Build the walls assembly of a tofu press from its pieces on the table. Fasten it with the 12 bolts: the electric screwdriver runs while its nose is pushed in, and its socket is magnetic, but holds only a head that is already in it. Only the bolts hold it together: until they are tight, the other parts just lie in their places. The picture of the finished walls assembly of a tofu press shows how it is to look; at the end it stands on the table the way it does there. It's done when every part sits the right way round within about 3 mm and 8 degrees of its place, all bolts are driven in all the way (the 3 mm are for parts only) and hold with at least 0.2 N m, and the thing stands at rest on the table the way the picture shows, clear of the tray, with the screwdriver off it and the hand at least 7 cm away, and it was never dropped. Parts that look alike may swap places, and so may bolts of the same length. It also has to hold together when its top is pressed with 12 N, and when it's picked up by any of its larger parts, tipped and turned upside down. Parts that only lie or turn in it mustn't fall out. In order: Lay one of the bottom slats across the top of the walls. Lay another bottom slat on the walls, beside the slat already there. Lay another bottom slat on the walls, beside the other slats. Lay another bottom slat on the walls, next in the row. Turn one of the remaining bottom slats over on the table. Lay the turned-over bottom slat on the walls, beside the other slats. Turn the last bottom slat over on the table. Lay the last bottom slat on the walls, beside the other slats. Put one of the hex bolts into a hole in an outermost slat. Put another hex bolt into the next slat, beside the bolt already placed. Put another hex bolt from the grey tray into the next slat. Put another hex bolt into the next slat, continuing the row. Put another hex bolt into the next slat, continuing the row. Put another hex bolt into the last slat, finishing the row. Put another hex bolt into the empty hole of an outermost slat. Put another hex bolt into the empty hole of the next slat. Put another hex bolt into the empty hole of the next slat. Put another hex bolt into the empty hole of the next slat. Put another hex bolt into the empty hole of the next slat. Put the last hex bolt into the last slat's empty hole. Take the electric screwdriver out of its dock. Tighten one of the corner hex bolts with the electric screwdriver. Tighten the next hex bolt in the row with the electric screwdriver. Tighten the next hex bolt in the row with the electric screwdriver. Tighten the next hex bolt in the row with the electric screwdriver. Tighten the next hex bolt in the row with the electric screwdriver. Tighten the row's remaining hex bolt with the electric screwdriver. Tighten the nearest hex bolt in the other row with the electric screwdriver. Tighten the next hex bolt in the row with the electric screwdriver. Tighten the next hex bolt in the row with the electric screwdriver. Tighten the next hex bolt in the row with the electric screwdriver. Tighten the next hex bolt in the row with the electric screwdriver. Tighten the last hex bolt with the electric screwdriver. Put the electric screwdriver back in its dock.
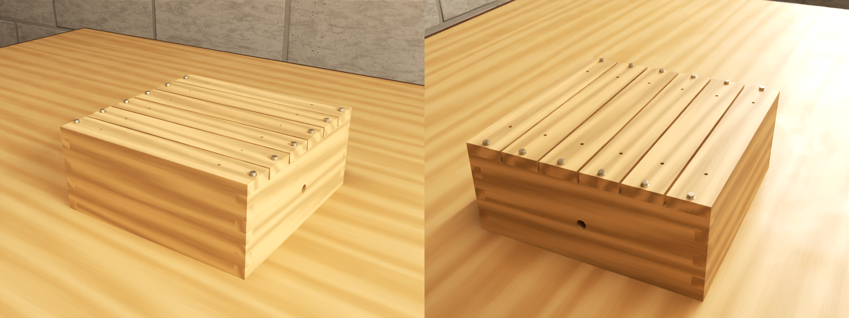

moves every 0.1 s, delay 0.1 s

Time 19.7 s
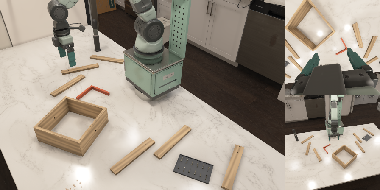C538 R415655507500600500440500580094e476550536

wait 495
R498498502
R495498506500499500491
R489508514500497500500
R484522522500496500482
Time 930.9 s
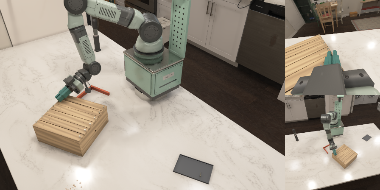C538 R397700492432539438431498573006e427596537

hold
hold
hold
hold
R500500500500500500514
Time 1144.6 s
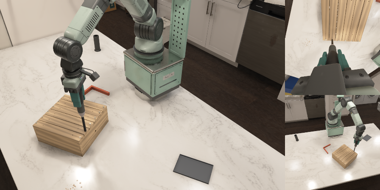C538 R438664443502600500518500598034e480565499

hold
hold
hold
hold
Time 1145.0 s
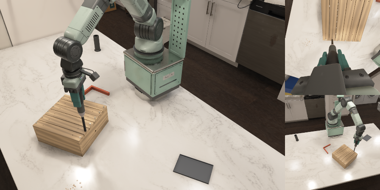C538 R438664443502600500518500598034e480565499

hold
hold
hold
hold
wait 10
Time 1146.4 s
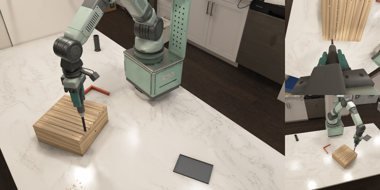C538 R438664443502600500518500598034e480565499

hold
hold
hold
hold
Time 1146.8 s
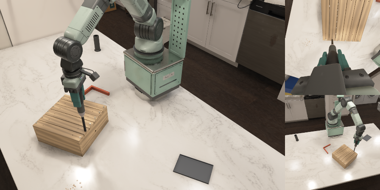C538 R438664443502600500518500598034e480565499

hold
hold
hold
hold
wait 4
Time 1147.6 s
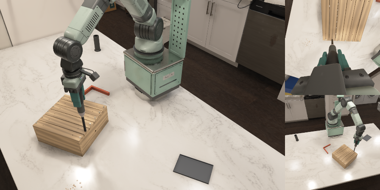C538 R438664443502600500518500598034e480565499

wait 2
R501503501
R501492501
R501481501
R502483506
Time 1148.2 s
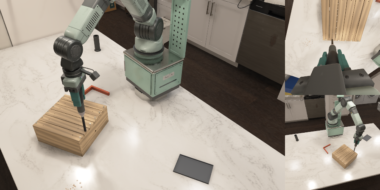C538 R439662443501600499518500598034e481564500

R504489511
R507496518
R509497521
R507501517
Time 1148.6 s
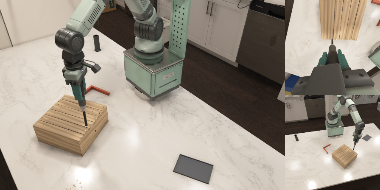C538 R440658447501600499518500598034e483560505

R504504510
R502503505
hold
hold
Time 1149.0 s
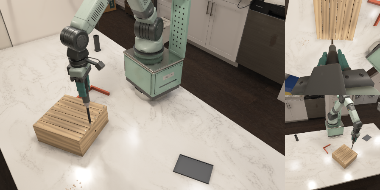C538 R443659453501600499518500598034e484557508

R500499500
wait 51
R500500500
R500501499
R499503498
R500504498
R500504500
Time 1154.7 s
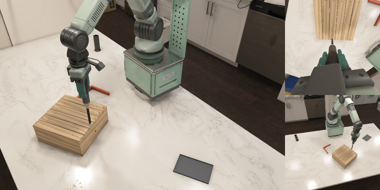C538 R442660452501600499518500598034e484558507

R500504500
R500505500
R500506500
R500504500
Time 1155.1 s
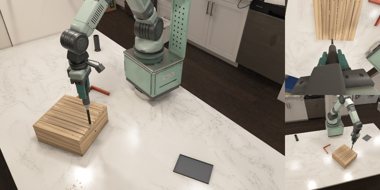C538 R442661452501600500518500598034e484558506

hold
R500504500
R500505500
R500505500
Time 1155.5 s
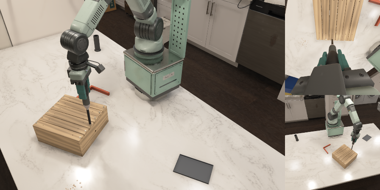C538 R442662452501600500517500598034e484559506

R500505500
R500506500
hold
hold
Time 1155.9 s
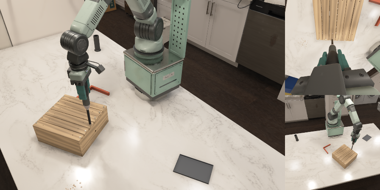C538 R442662452502600500517500598034e483559506

R500505501
hold
hold
hold
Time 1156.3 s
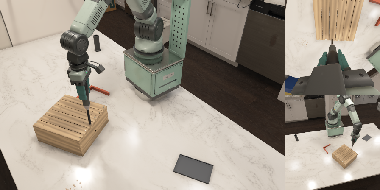C538 R442662452502600500517500598034e483559506

hold
hold
hold
hold
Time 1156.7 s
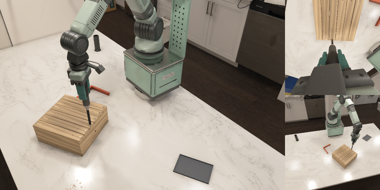C538 R442662452502600500517500598034e483559506

hold
R500505500
hold
hold
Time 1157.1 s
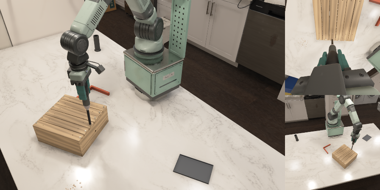C538 R442663452502600500517500598034e483559506

hold
hold
hold
R500505501
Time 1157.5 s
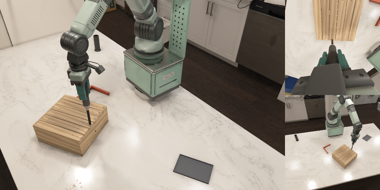C538 R442663452502600500517500598034e483559506

hold
hold
hold
hold
